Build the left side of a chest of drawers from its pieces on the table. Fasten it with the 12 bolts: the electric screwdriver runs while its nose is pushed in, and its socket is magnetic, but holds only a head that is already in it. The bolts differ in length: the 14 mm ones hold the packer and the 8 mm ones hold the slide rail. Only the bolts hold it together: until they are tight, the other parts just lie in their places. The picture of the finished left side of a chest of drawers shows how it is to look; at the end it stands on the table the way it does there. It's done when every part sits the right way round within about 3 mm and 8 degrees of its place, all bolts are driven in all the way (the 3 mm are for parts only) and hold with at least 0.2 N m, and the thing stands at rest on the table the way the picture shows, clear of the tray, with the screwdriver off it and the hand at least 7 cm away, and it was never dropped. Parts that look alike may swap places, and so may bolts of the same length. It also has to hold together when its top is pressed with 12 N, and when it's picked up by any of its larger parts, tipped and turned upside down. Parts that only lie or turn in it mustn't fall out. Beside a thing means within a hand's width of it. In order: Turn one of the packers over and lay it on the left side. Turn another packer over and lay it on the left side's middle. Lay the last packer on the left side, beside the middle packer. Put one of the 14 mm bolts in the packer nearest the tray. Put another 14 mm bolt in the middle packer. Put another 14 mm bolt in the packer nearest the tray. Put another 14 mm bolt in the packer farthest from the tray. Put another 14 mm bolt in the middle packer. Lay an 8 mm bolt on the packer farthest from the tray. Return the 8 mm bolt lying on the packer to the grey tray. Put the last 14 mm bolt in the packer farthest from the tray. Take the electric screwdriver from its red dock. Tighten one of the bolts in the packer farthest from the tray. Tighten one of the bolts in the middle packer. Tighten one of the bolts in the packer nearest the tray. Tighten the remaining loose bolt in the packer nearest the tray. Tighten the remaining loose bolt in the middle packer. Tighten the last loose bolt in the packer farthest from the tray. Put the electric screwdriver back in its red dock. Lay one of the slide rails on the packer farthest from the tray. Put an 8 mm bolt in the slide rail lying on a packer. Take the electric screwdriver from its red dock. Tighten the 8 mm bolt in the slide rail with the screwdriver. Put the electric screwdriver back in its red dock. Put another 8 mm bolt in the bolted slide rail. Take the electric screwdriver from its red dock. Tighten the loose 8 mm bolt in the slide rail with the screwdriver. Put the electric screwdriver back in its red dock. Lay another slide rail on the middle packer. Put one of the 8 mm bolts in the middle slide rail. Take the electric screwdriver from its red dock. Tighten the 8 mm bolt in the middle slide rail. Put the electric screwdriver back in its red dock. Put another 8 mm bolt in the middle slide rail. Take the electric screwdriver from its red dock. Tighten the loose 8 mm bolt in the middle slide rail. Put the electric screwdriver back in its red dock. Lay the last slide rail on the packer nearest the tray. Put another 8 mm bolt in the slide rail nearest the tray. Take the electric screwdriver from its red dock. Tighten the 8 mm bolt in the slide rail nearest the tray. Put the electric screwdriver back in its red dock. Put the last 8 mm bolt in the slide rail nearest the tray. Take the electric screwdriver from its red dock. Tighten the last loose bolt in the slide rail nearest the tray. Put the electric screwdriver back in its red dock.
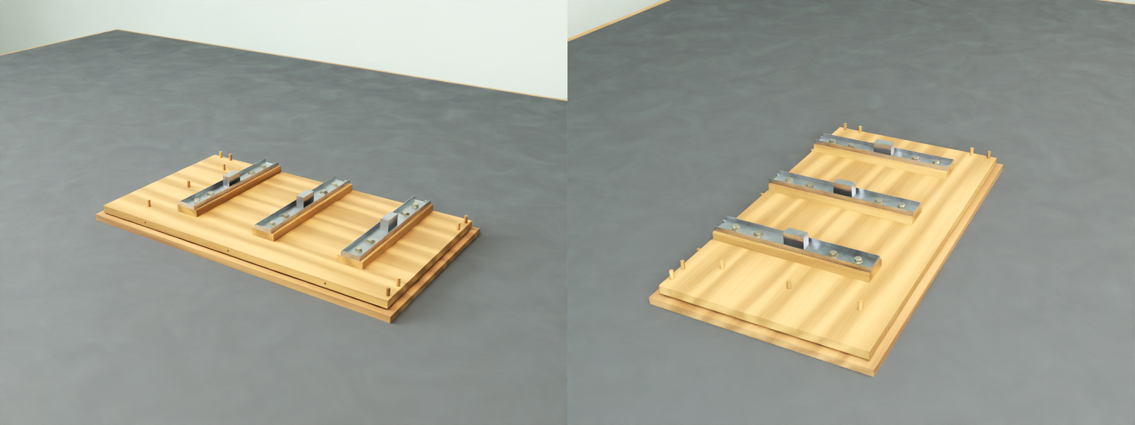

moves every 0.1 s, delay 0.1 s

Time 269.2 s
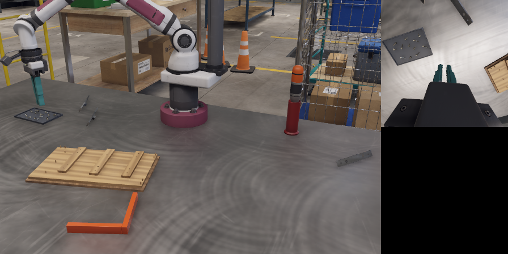C524 R373618563504600498560496420009

R470508545504514500500
R471513544503513500500
R473519543503512500500
R479526533503509501500
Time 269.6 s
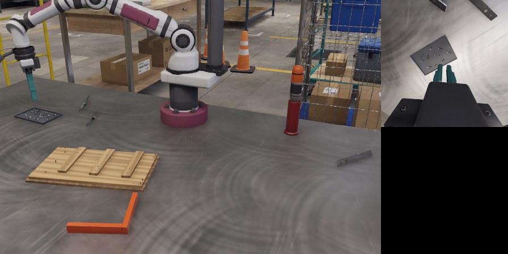C524 R360624584505600501540499409009

R484531522502507501500
R490528512
R495520505501501501500
R497512501
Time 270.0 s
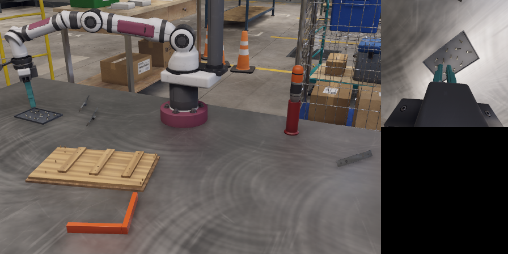C524 R356634590505600502535500406009

R499507500
R499504501
hold
R500500500
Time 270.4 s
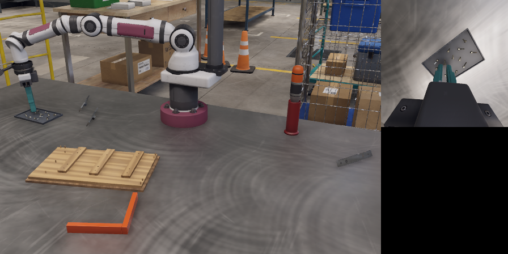C524 R355637590505600503535501406009

hold
hold
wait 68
R502500500
R504501501500498500500
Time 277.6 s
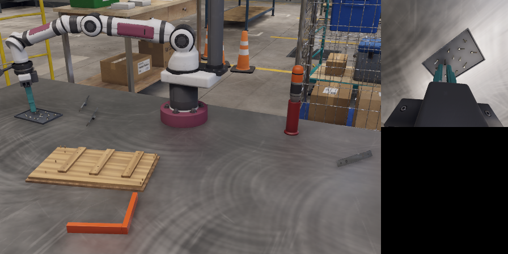C524 R356637590505600503534501406009

R503501501
R502502500500498500500
R501502500
R501503500
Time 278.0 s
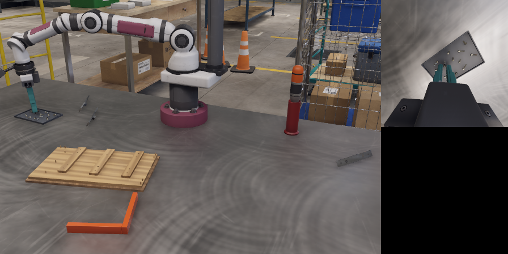C524 R357637590504600503537501407009

R500503500
R499504501
R500504501
R500503501
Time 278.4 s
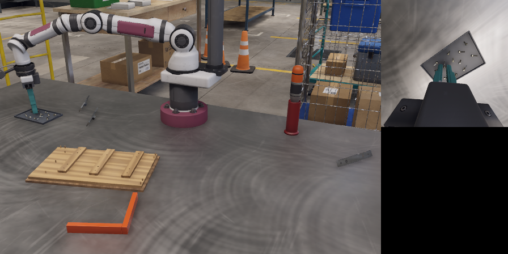C524 R357639591505600503537501407009

R500502500
R500502499
R500502499
R500501500
